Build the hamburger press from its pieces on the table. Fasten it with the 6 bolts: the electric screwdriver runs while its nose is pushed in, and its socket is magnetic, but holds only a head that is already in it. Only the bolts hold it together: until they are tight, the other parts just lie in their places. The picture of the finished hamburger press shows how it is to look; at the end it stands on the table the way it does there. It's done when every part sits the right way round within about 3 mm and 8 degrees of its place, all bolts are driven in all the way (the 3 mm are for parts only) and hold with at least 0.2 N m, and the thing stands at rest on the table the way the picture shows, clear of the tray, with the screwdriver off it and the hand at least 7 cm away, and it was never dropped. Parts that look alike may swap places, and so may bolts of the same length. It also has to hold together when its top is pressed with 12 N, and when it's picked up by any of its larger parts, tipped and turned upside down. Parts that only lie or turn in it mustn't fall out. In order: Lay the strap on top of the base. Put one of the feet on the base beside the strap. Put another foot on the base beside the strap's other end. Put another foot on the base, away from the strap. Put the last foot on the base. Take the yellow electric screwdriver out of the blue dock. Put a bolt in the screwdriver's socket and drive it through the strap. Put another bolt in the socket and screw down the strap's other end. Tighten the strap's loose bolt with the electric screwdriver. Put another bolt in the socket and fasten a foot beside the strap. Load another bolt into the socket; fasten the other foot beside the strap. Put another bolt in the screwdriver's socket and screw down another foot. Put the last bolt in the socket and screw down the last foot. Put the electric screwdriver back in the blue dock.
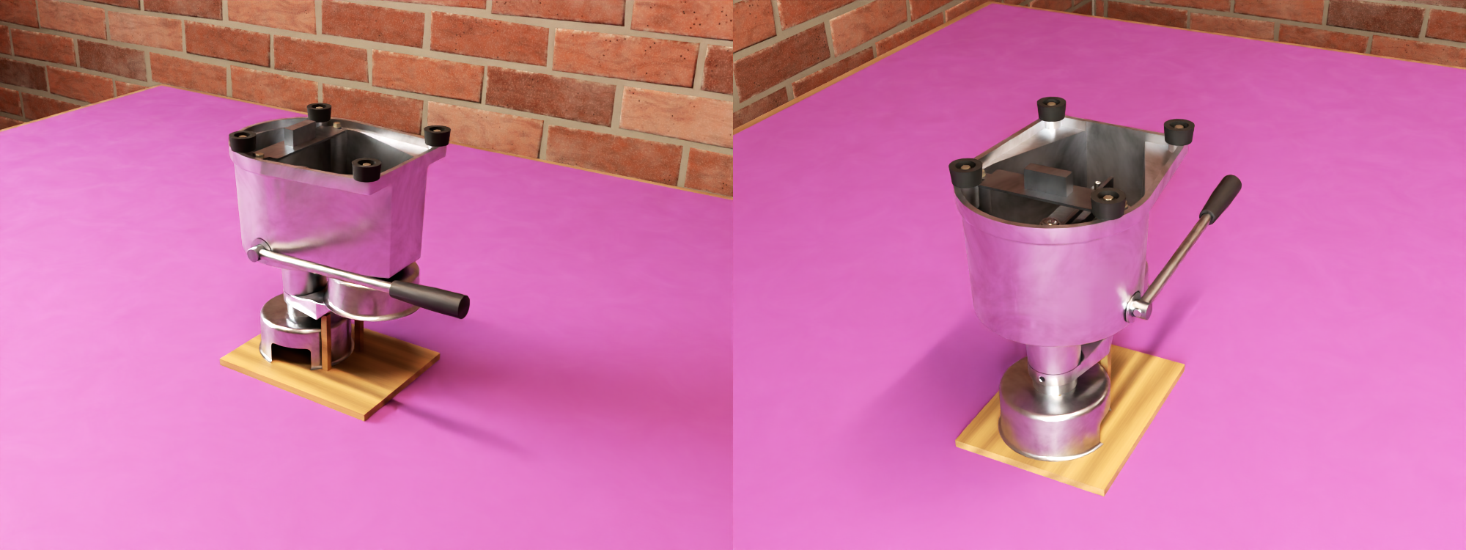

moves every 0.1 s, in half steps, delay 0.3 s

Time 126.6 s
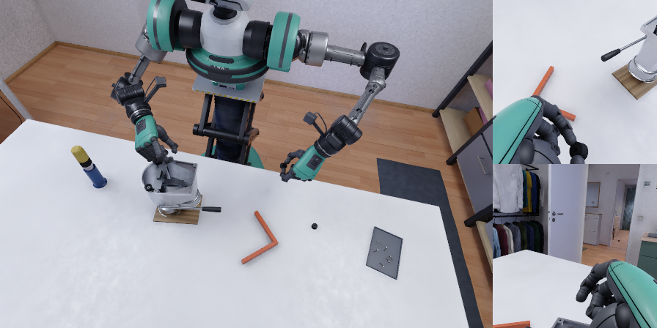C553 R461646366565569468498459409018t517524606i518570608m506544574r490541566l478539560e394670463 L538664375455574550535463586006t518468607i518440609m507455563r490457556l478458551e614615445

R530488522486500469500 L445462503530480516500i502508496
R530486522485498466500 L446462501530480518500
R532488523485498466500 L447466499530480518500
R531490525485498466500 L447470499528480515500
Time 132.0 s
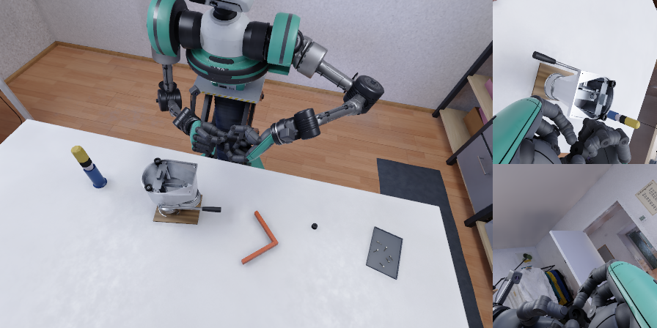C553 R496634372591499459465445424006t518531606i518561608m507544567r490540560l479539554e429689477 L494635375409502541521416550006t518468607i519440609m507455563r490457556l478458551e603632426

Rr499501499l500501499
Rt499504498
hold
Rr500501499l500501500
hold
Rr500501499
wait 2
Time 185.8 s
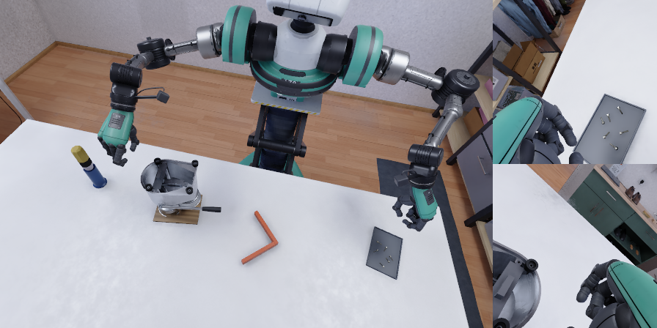C553 R424651369494600494479493402018t517524606i517570608m506544574r490541566l478539559e426634475 L628680339487599506448488584001t518465606i518441608m506457574r490460566l479461559e673624426

R395498533499510497500 L502502501
R399500534499510497500
R404498532498508499500
R417504526498506499500
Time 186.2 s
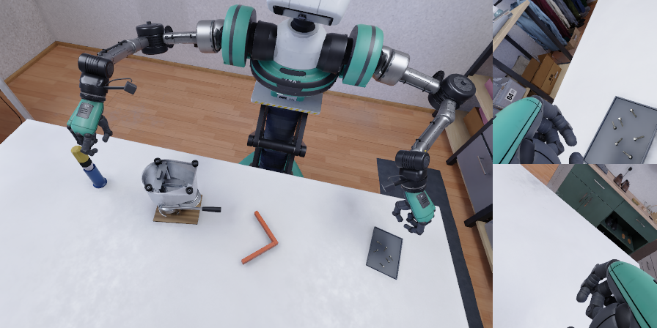C553 R402650377496600494473493404018t517524606i517570608m506544574r490541566l478539559e425625483 L631684338499600500447500585001t518465606i518441608m506457574r490460566l479461559e672627425

R438508517498506499500
R467514509500504500500
R489516502
R499512502
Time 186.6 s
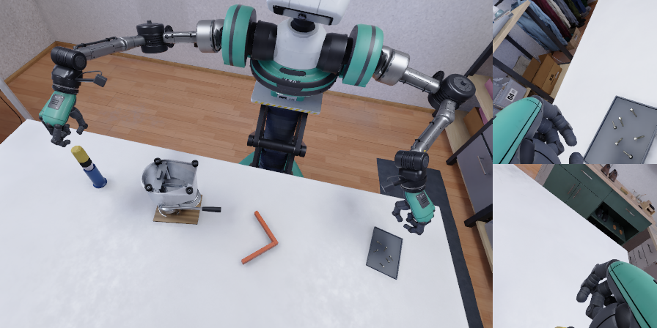C553 R383650383497600493467492406018t517524606i517570608m506544574r490541566l478539559e425625483 L631684338500600500447500585001t518465606i518441608m506457574r490460566l479461559e672627425

hold
hold
hold
hold
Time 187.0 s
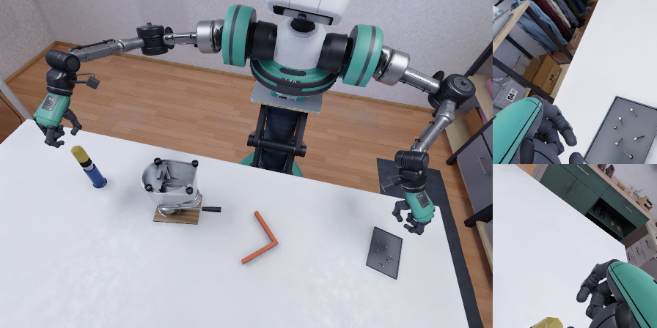C553 R378653384498600493466492406018t517524606i517570608m506544574r490541566l478539559e425627483 L631684338500600500447500585001t518465606i518441608m506457574r490460566l479461559e672627425

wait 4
Rt500499502i500502503m500500501
Rt501493510i500510512m500502515
Rt502479517i502524517m499514536
Rt499470514i503530511m500545546
Rt499473506i505522504m501557533
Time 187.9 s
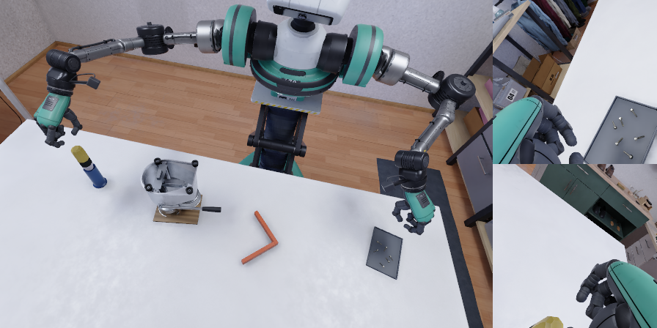C553 R378653384497600493466492406020t517523608i517572610m506544576r490541566l478539559e425626483 L631684338500600500447500585001t518465606i518441608m506457574r490460566l479461559e672627425

Rt497486500i505510500m502544513
Rt498494499i504503500m501523501
Ri502501500m500508499
hold
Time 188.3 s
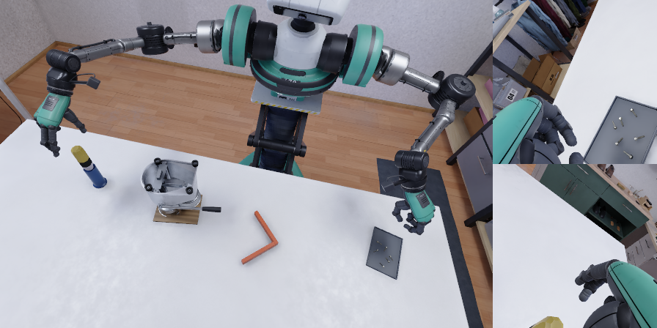C553 R378653384497600493466492406092t517491624i521604624m506593626r490541566l478539559e425626483 L631684338500600500447500585001t518465606i518441608m506457574r490460566l479461559e672627425

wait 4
R500500500t500504501i500497501m500497500
R498506499t500508502i500498500m500498500
R498516499t500517503i500494502m500494501r500500498l500500499
R500524500t500530502i500488503m500487501r500500497l501500497e500502504
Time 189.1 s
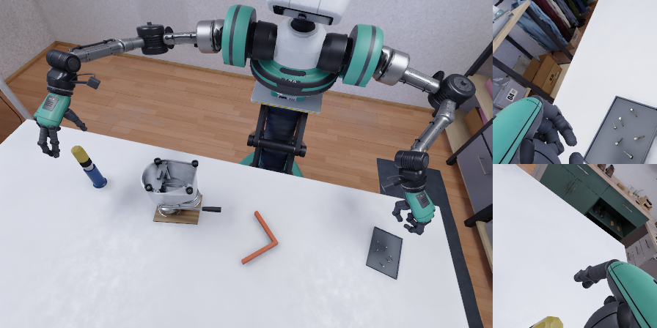C553 R378653384497600493466492406096t515488623i524606624m506606625r490541566l478539559e425626483 L631684338500600500447500585001t518465606i518441608m506457574r490460566l479461559e672627425

R500530500t501529500i499487503m500486500r500500497
R500536500500498500500t502532495i499483502m500483499r500500497l501501497
R500546500t502529490i499475496m500474495r500500497l501501498
R499556504t499482500i501499498m500497500r500499503l500500502
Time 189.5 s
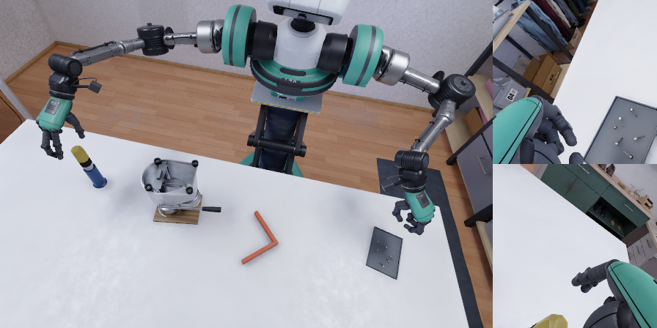C553 R378657384497600493466492406068t515512626i523595627m506595626r490541564l479539557e425627483 L631684338500600500447500585001t518465606i518441608m506457574r490460566l479461559e672627425

R498570506t498469503i501506498r500499505
R496588500t498461504r500500504
R492566493t499485500l500500502
R497538497t500500499
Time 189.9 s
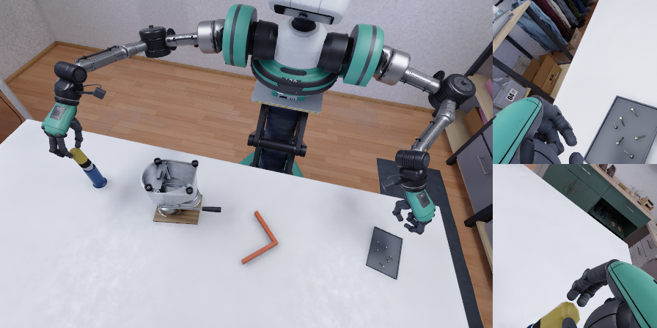C553 R378664385497600492467491406036t516529622i523580626m506579625r490540563l479539557e425630484 L632684338499600500447500585001t518465606i518441608m506457574r490460566l479461559e672627425

R501520503t500506500
hold
R500502500
hold
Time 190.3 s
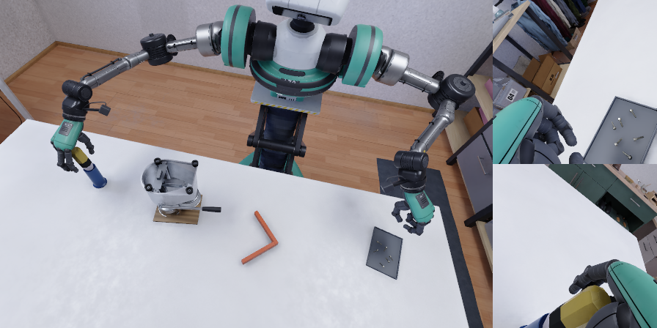C553 R377677384498600493467493406066t514504624i524585626m506585626r490540566l479539559e427636484 L631684338500600500447500585001t518465606i518441608m506457574r490460566l479461559e672627425

hold
hold
hold
hold
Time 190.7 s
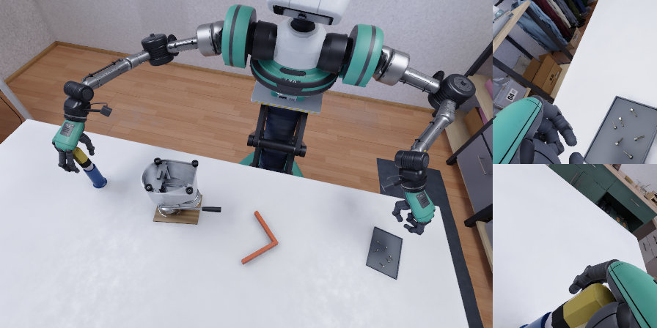C553 R377678384498600493467493406062t515508624i524585626m506585626r490540566l479539559e427636484 L631684338500600500447500585001t518465606i518441608m506457574r490460566l479461559e672627425

hold
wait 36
R501498498503500499500
R501498498506500496500
R501498498508500495500
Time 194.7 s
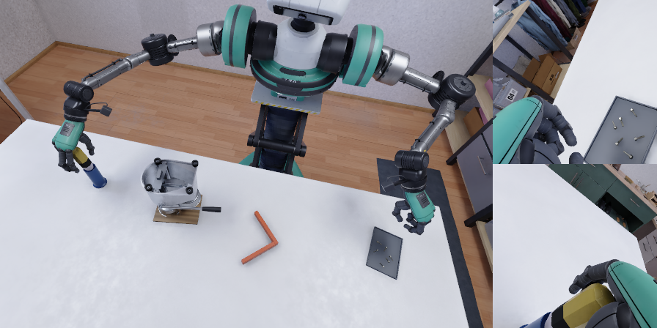C553 R377678384497600493467492406062t515508624i524585626m506585626r490540566l479539559e427636484 L631684338500600500447500585001t518465606i518441608m506457574r490460566l479461559e672627425

R501500496508500495500
hold
hold
hold
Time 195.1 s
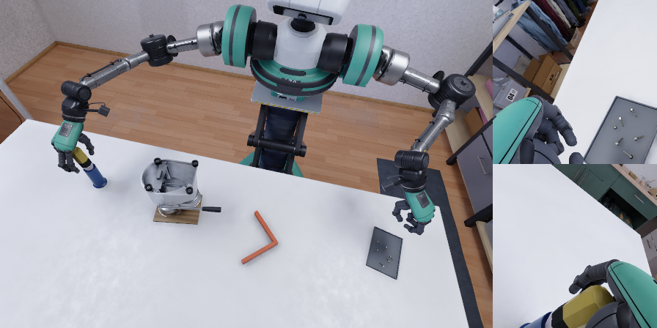C553 R378678384500600496467496406062t515508624i524585626m506585626r490540566l479539559e427636481 L631684338500600500447500585001t518465606i518441608m506457574r490460566l479461559e672627425

R500498500
hold
hold
hold
hold
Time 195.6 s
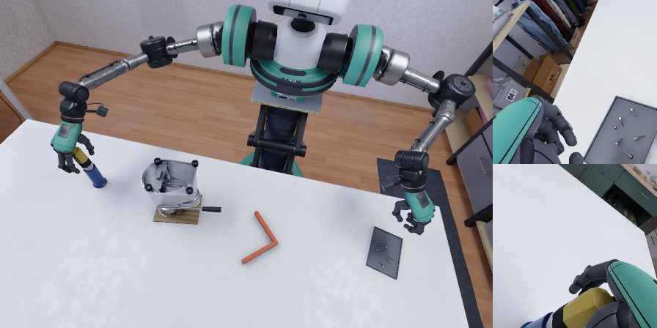C553 R378678384501600498466499406062t515508624i524585626m506585626r490540566l479539559e427636480 L631684338500600500447500585001t518465606i518441608m506457574r490460566l479461559e672627425

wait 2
R500500500
R499504502
R499508502
R501510503
R500512504
R501512503
R502510501
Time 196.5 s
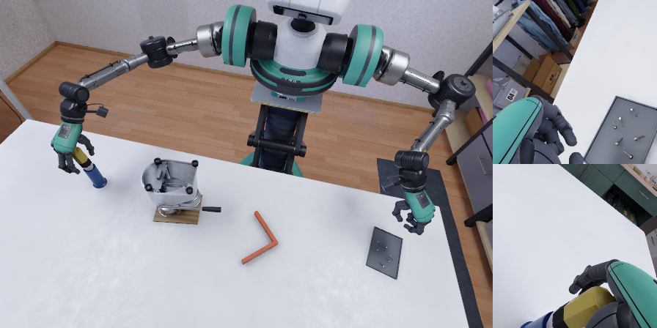C553 R378679384501600498466499406062t515508624i524585626m506585626r490540566l479539559e427637480 L631684338500600500447500585001t518465606i518441608m506457574r490460566l479461559e672627425

R502512501
R501510503
R500500500
R500498500
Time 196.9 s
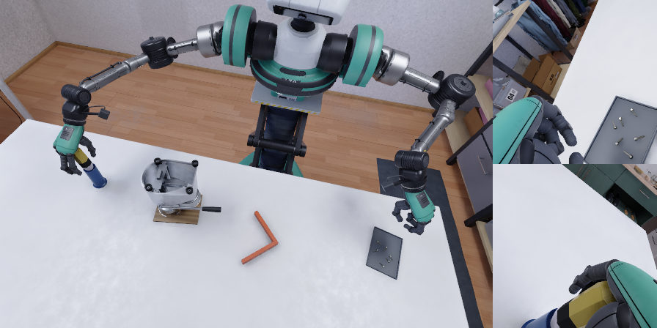C553 R378681384501600498466499406062t515508624i524585626m506585626r490540566l479539559e427637480 L631684338500600500447500585001t518465606i518441608m506457574r490460566l479461559e672627425

hold
hold
hold
hold
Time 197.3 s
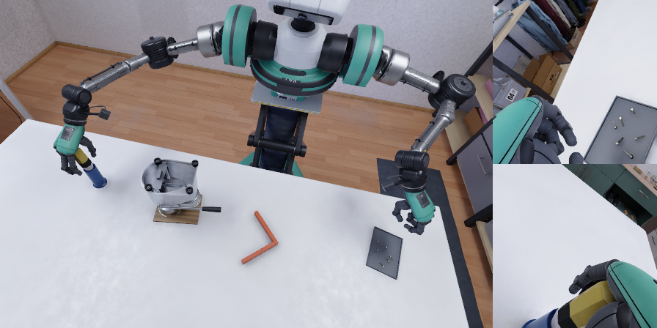C553 R378681384501600498466499406062t515508624i524585626m506585626r490540566l479539559e427638480 L631684338500600500447500585001t518465606i518441608m506457574r490460566l479461559e672627425

hold
Rt500505500i500497500m500495500
hold
Rt500505500i500497500m500495500
Rt500504500i500496500m500495500
Rt500504500i500496500m500495500
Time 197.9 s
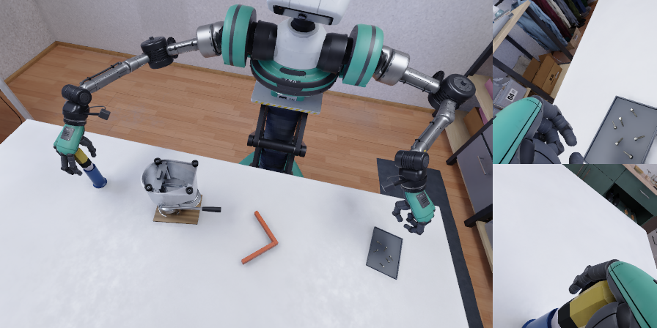C553 R378681385501600498466499406062t515508624i524585626m506585626r490540566l479539559e427637480 L631684338500600500447500585001t518465606i518441608m506457574r490460566l479461559e672627425

Rt500504500i500495500m500495500
Rt500504500i500495500m500495500
Rt500504500i500494500m500495500
Rt500504500i500494500m500494500
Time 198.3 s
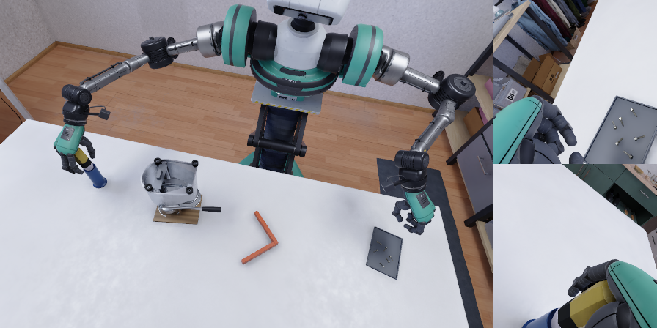C553 R378681385501600498466499406048t515515624i523580626m506577626r490540566l479539559e427637480 L631684338500600500447500585001t518465606i518441608m506457574r490460566l479461559e672627425

Rt500504500i500493500m500494500
Rt500504500i500493500m500494500
Rt500504500i500493500m500494500
Rt500499500m500500499
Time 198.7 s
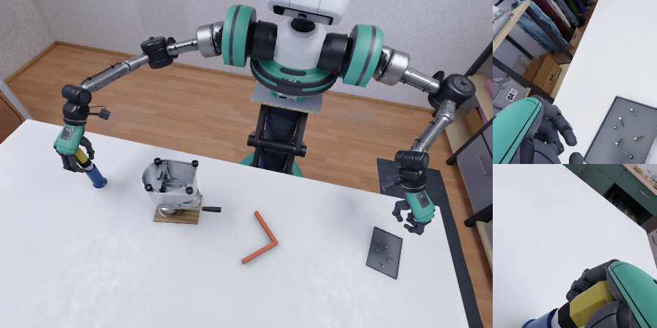C553 R378681385501600498466499406037t515520624i523573626m506570626r490540566l479539559e427637480 L631684338500600500447500585001t518465606i518441608m506457574r490460566l479461559e672627425

Rt501510498i499494498m500494497r500500499
Rt502522494i499490496m500490495r500500497l500500498
Rt503530491i498486495m500486495
Rt503528491r500500497l501500497
Rt503528491i498485495m499486494r500500497
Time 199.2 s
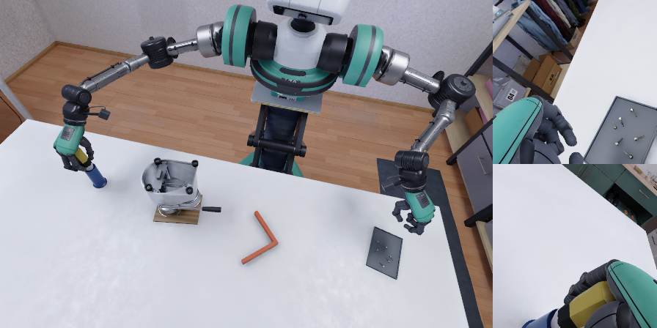C553 R378681384501600498466499406030t515522624i524566626m506567625r490540566l479539559e427637480 L631684338500600500447500585001t518465606i518441608m506457574r490460566l479461559e672627425

Rm499486494l500500498
Rr500500497l500500498
Rl500500498
Rr500501497l500501498
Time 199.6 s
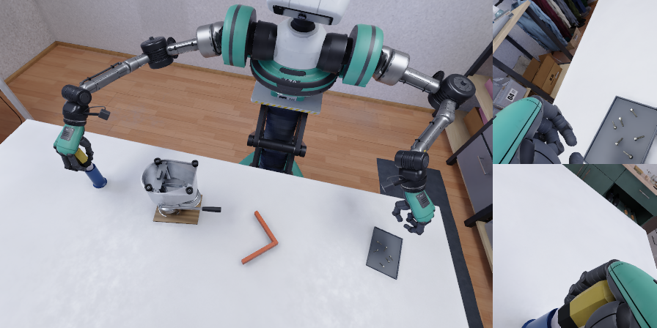C553 R378681384501600498466499406027t515524624i524566625m506566625r490540561l480539556e427637480 L631684338500600500447500585001t518465606i518441608m506457574r490460566l479461559e672627425

Rm499486495l500501498
Rr500501498l500501498
Rr500501498
Rl500501499
Rr500501499
Rr500502499l500501499
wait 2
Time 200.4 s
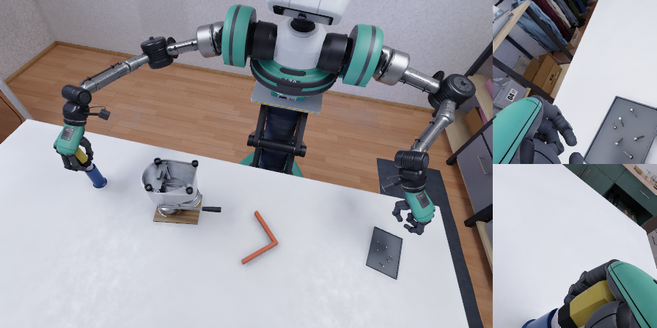C553 R378681384501600498467499406027t515524624i524566625m505565625r490542556l479541551e427637480 L631684338500600500447500585001t518465606i518441608m506457574r490460566l479461559e672627425

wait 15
Ri497485495
hold
hold
hold
hold
hold
hold
hold
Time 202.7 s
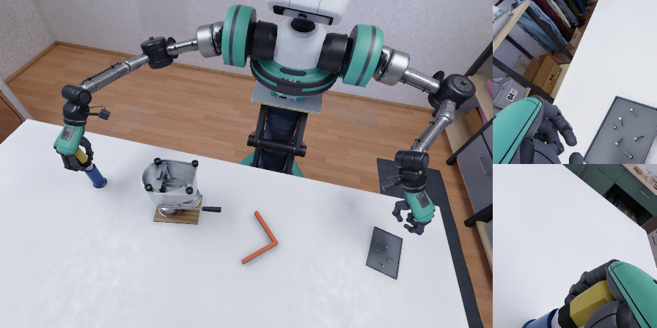C553 R378681384501600498467499406027t515524624i523566625m506565625r490543556l478542551e427638480 L631684338500600500447500585001t518465606i518441608m506457574r490460566l479461559e672627425

hold
Rm501487495
hold
Rm500487495
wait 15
L500500500500502500500
L501502498499508502500
L501504498501516503500
L501508496500526504500
L500512494500534504500
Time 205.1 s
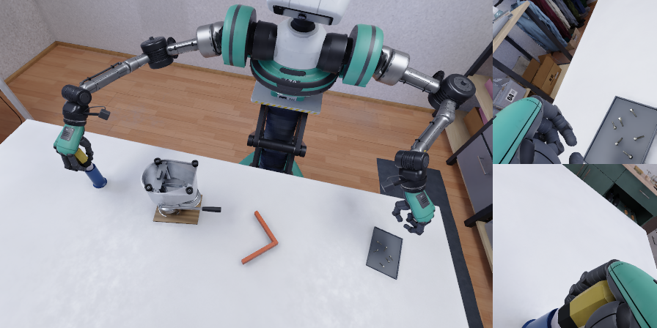C553 R378681384501600498467499406027t515524624i523566625m506566625r490543556l478542551e427637480 L631684338500600500448500585001t518465606i518441608m506457574r490460566l479461559e672627425

L500514494500538504500
L500512494500538504500
L500514494502536507500
L500514494502536507500
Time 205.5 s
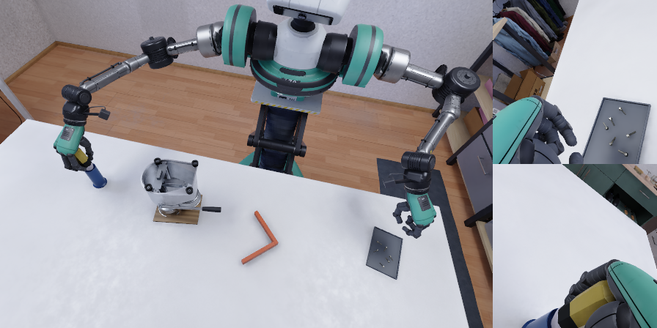C553 R378681384501600498467499406027t515524624i523566625m506566625r490543556l478542551e427637480 L631686337497600501466498594001t518465606i518441608m506457574r490460566l479461559e674622427

Rt502528491 L501514492500536506500
L501512492500536506500
L498512493500536506500
L498512493500536504500
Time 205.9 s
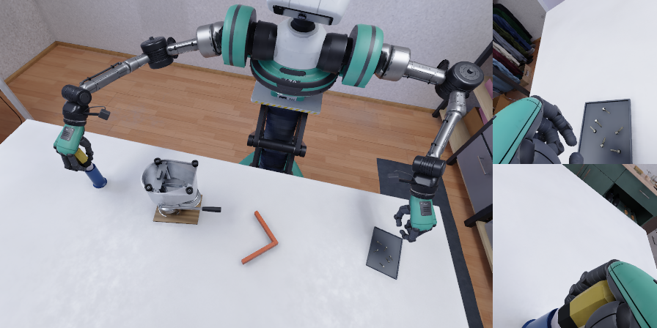C553 R378681384501600498467499406027t515524624i523566625m506566625r490543556l478542551e427638480 L631689336494600503489496599001t518465606i518441608m506457574r490460566l479461559e675619429

L500512496500536504500
L500510494500536506500
L498512493500538506500
L498512493500538504500
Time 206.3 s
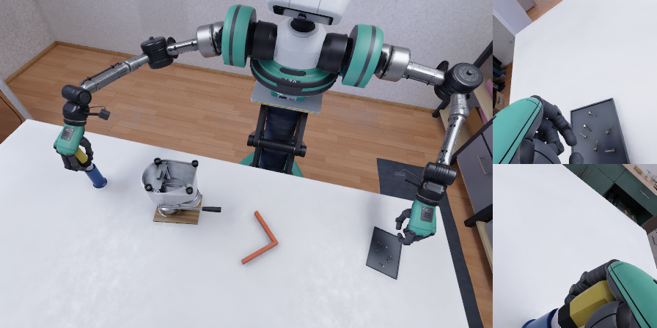C553 R378681384501600498467499406027t515524624i523566625m506566625r490543556l478542551e427637480 L630692334492599506518496598001t518465606i518441608m506457574r490460566l479461559e674620429

L500512494500536504500
L501512492502536505500
L499512491500538504500
L497512490500538504500
